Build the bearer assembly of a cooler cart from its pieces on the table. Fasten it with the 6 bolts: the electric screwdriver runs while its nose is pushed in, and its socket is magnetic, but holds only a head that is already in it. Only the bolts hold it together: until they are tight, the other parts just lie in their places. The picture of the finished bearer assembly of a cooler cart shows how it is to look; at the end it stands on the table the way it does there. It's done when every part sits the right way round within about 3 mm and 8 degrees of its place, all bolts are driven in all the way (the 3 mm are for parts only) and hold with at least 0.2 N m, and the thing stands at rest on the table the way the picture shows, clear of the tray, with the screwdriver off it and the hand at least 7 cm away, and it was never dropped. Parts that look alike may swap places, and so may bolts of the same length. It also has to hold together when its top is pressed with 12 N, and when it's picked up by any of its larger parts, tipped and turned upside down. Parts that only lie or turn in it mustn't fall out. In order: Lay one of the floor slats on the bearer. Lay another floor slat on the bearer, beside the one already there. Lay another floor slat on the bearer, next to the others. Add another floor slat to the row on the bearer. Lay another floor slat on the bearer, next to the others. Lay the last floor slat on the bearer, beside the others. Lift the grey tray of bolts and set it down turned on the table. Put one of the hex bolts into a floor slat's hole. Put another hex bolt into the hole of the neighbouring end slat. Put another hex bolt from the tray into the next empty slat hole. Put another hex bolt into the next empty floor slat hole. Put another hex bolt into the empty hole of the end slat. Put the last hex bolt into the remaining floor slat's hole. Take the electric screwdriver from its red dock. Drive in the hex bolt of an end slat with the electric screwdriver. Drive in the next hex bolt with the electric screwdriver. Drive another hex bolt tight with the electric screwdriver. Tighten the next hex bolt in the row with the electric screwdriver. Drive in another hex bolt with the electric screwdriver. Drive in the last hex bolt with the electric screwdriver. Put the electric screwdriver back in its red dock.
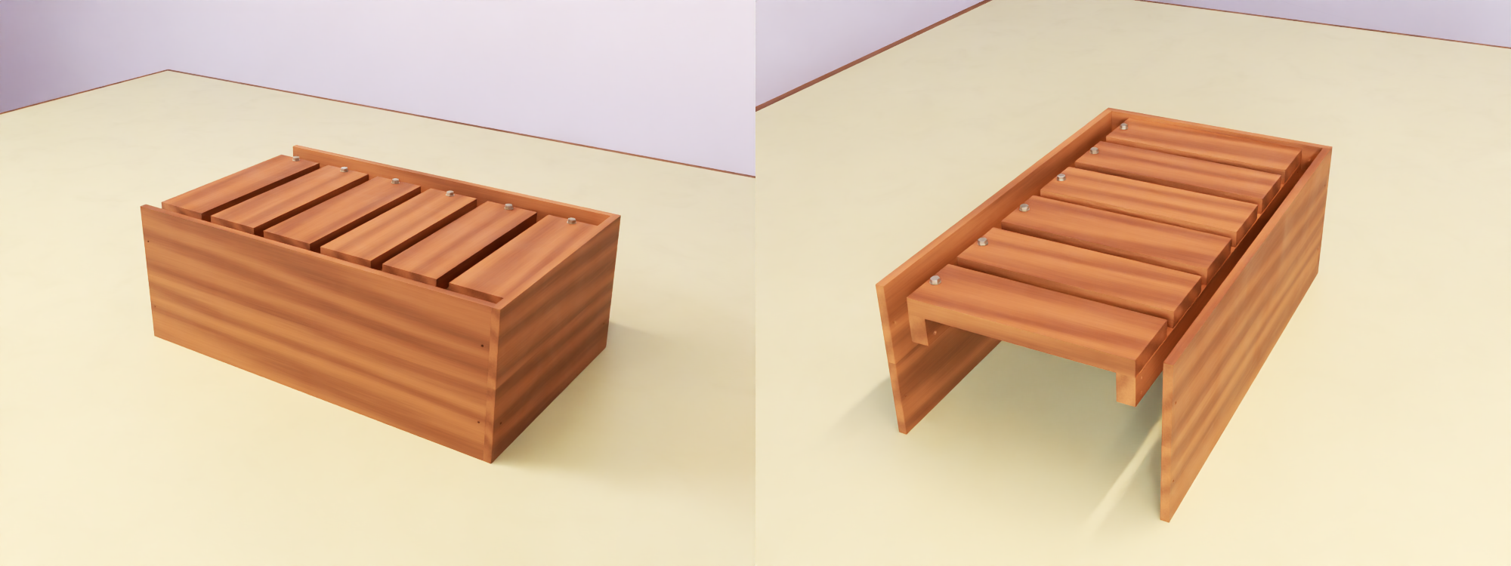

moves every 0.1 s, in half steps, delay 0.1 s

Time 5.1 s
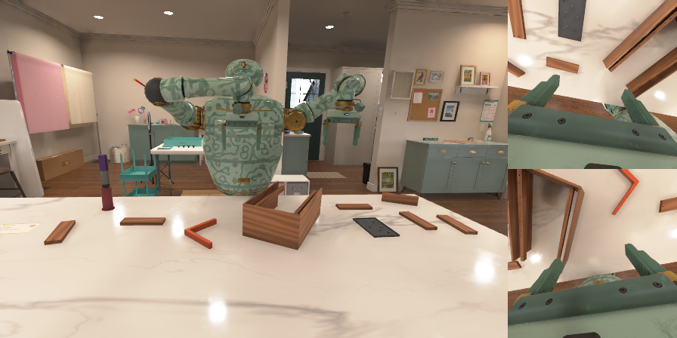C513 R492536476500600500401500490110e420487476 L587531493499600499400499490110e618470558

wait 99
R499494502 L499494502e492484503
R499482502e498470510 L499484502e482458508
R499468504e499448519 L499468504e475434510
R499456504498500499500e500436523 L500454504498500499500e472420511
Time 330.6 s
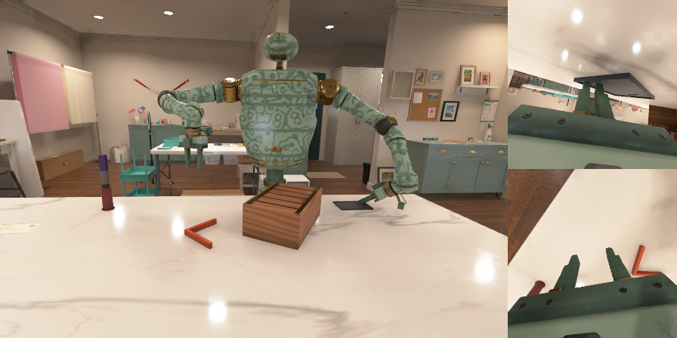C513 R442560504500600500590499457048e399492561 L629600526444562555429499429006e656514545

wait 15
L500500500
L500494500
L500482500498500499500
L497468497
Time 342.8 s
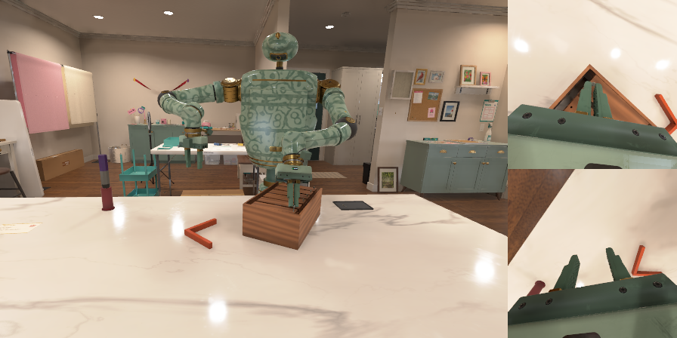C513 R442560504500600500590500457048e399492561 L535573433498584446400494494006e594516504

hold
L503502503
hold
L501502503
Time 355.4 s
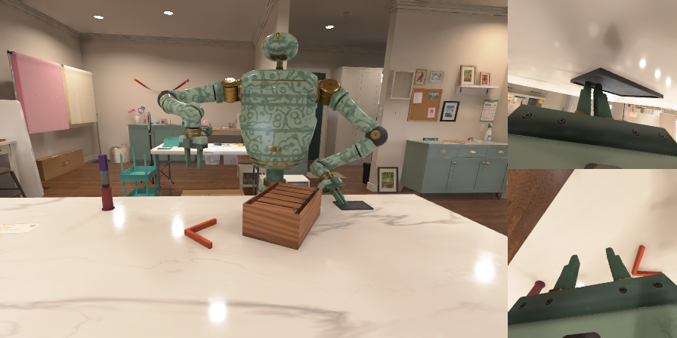C513 R442560504500600500590500457048e399492561 L607600516539562433587499550006e640525532

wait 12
L501500503
L501494503
L500484500
L498468495499496504500
L493454491496494509500
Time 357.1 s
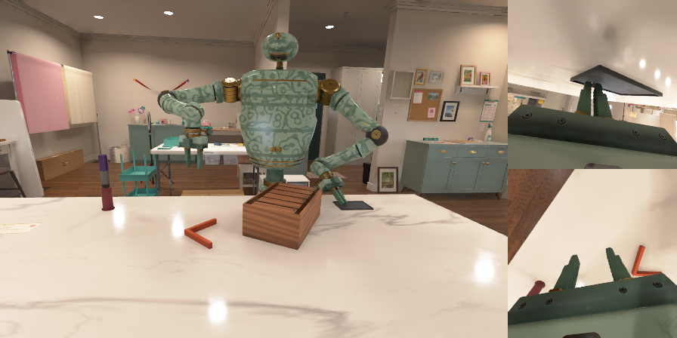C513 R442560504500600500590500457048e399492561 L607597516540563433586500551006e642524533

L487438484494490515500
L478426474492484521500
L469420464489476528500
L462418455486472535500e508484495
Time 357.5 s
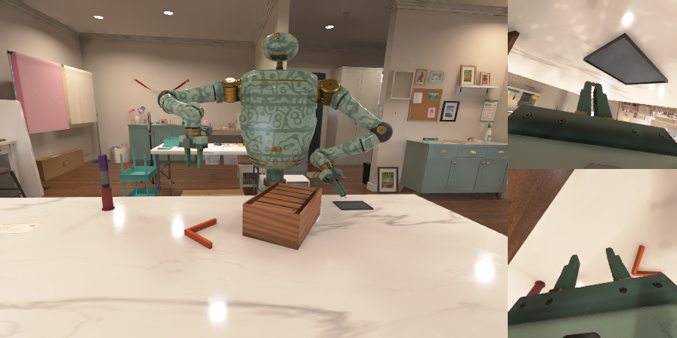C513 R442560504500600500590500457048e399492561 L602582511537566435579515560006e647520534

L457422451484468541500
L450432446485464545500
L447448443484460547500
L446462440483458549500e470514478
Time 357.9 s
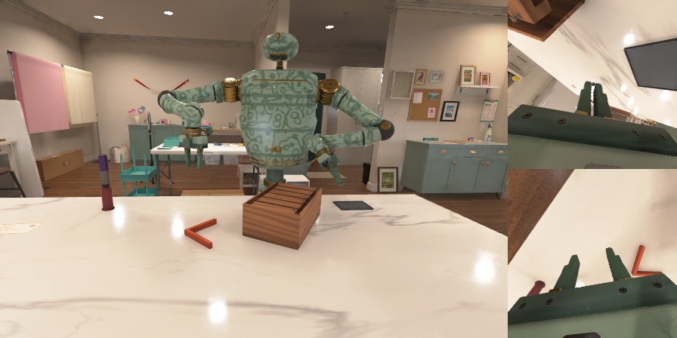C513 R442560504500600500590500457048e399492561 L594569501533570436555540573006e645520532

L446478440485456550500
L446490440487456551500
L446496440487456551500
L444500440487454551500
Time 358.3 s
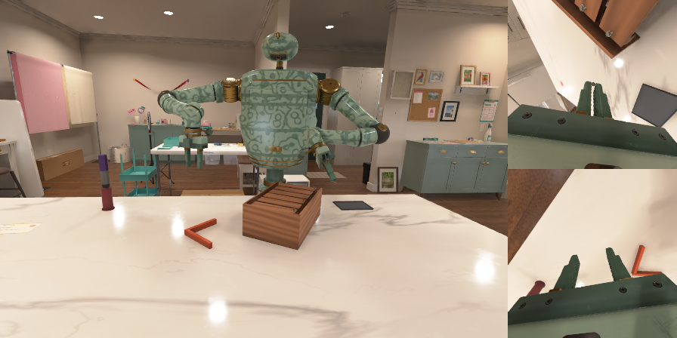C513 R442560504500600500590500457048e399492561 L582566488528574439511561579006e636524527

L442500439488454549500e452518475
L444500440488454547500
L444500440490452548500
L444500440490452548500
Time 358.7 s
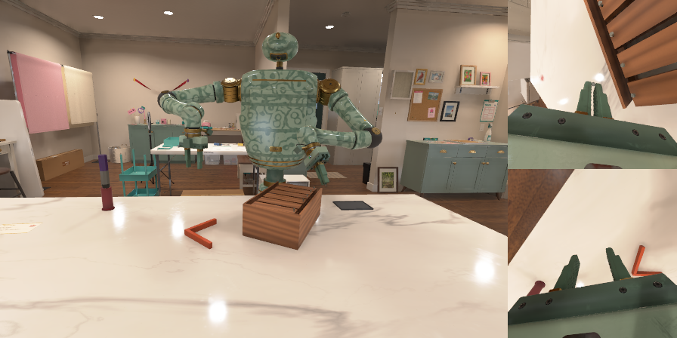C513 R442560504500600500590500457048e399492561 L570566475522578441461562568006e625528522

L445502442491452546500
L446502440493450547500
L444502440493450547500e441506481
L443502442493450545500
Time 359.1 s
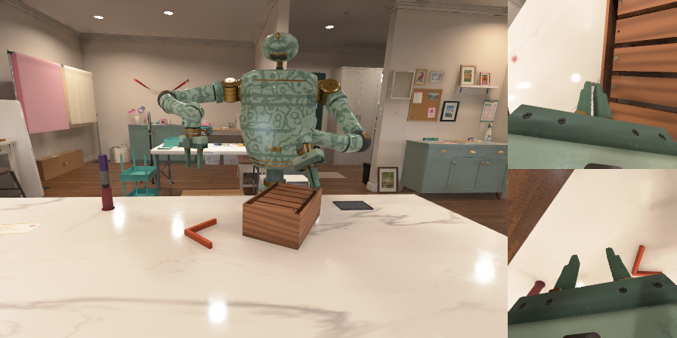C513 R442560504500600500590500457048e399492561 L557567463517582445421545542006e612531519

L443502442494450543500
L448504446496454539500
L458506454496460533500
L469508464496468526500
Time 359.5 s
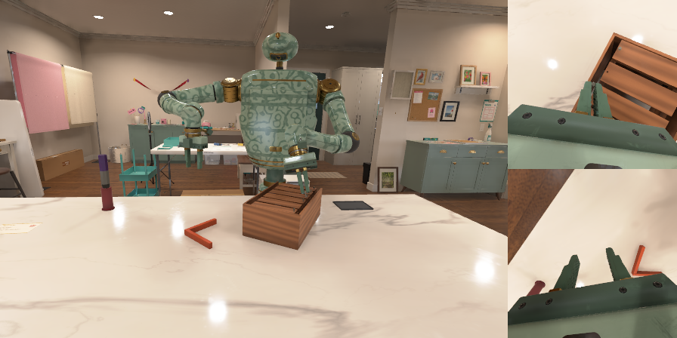C513 R442560504500600500590500457048e399492561 L546568450512584448402518508006e599531515

L481510478497480518500
L488512487498490510500
L496510494499496504500
L499508497
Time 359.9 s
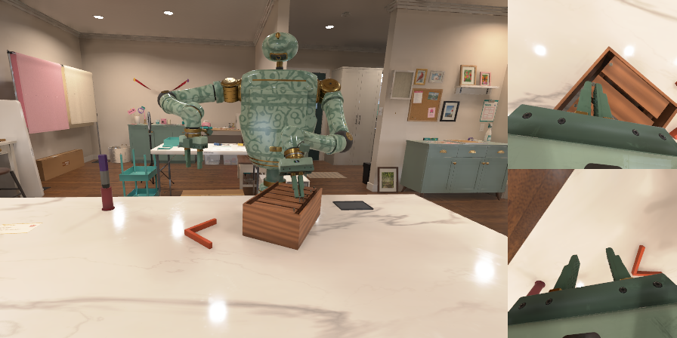C513 R442560504500600500590500457048e399492561 L541570446509585448400507494006e595531515

hold
hold
hold
hold
hold
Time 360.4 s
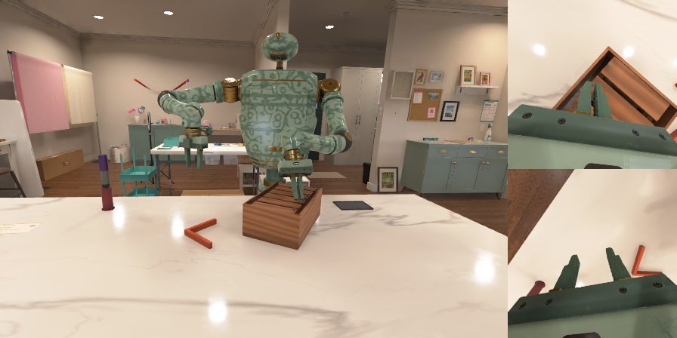C513 R442560504500600500590500457048e399492561 L541571445509585448400507494006e595531515

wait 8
L499502502
L499504502499500502500
L501504503
L501504503499500502500
L501506503
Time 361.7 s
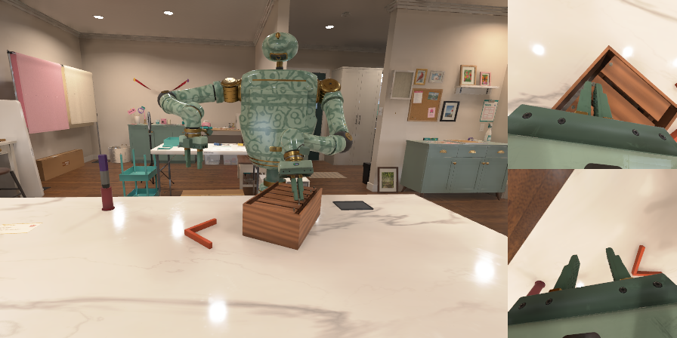C513 R442560504500600500590500457048e399492561 L541572446508585448400506494006e596531515

L500506500
L500504500
L499502502
hold
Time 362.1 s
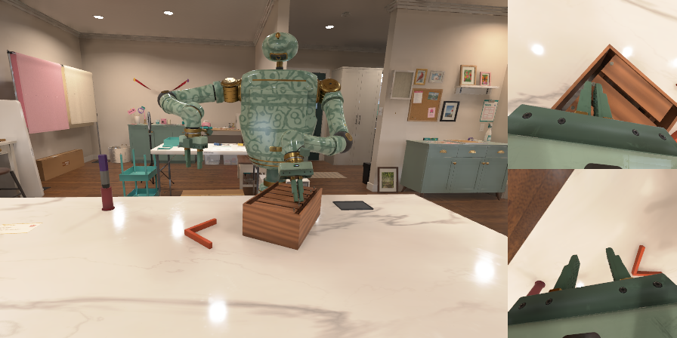C513 R442560504500600500590500457048e399492561 L541573446508585448400506494006e596531516

hold
L500500500
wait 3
L502500501
L502502501
hold
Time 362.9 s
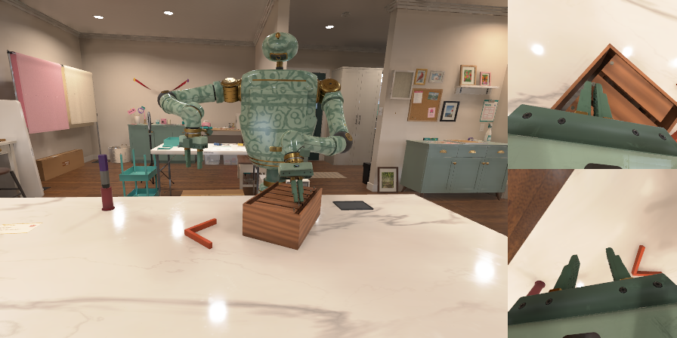C513 R442560504500600500590500457048e399492561 L541573446508585448400505494006e596531516

L499502502498500499514
L499500502498500499507
hold
L500498500
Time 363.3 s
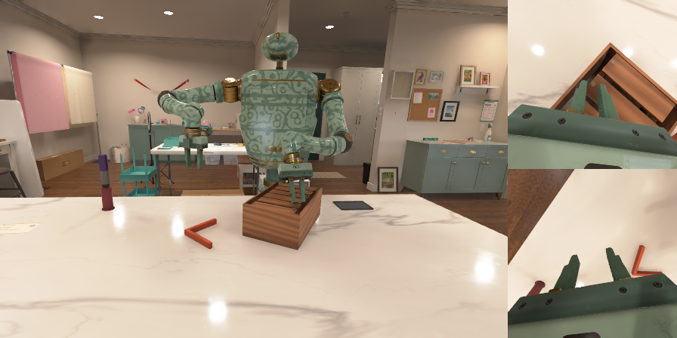C513 R442560504500600500590500457048e399492561 L541574446508584447400506494013e596532516

hold
hold
L500496500
L500492500e504494495
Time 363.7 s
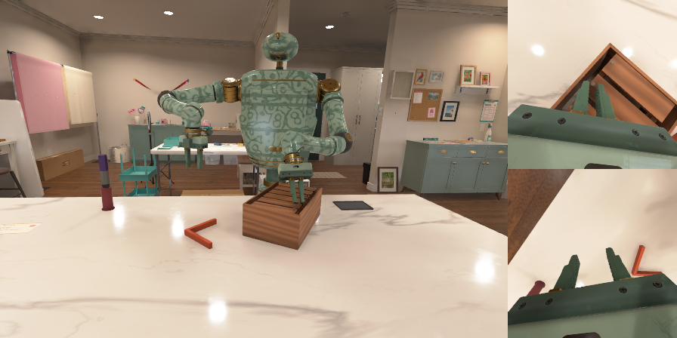C513 R442560504500600500590500457048e399492561 L541574446508584447400506494013e596532516

L499482502
L501472503
L500468504
L500468504
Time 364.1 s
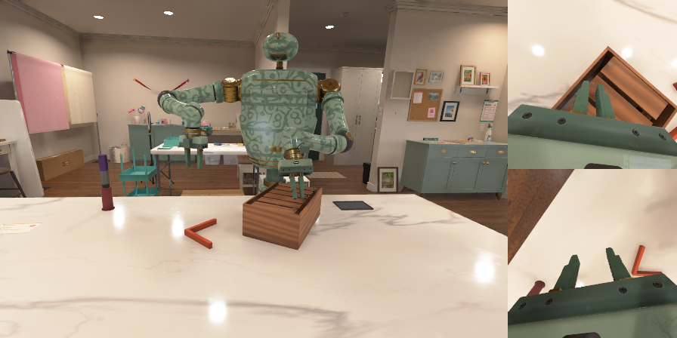C513 R442560504500600500590500457048e399492561 L541568446508584447400506494013e596531515

L499478504
L499490502
hold
hold
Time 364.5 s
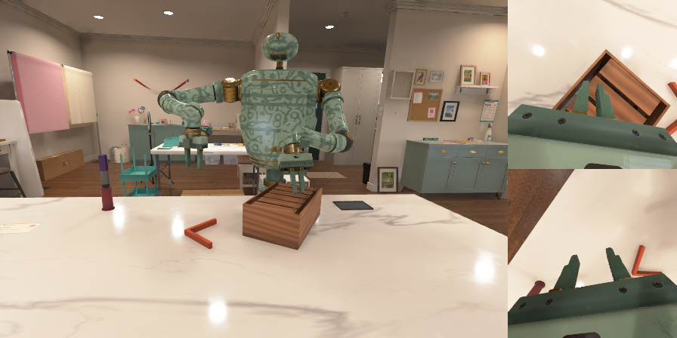C513 R442560504500600500590500457048e399492561 L541566446508584447400506494013e596530515

hold
hold
hold
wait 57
R494498504498506499500 L504496501502500501500
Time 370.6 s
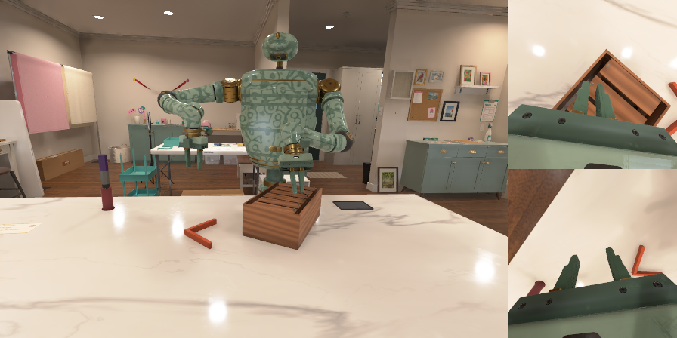C513 R442560504500600500590500457048e399492561 L541566446508584447400506494013e596530515

R483498511498512499524 L507494505502502501500
R465498519497524497500 L515492512505506498500
R449496525496536494500 L527490519508508497500
R431494535493548491500 L543490527511514494500
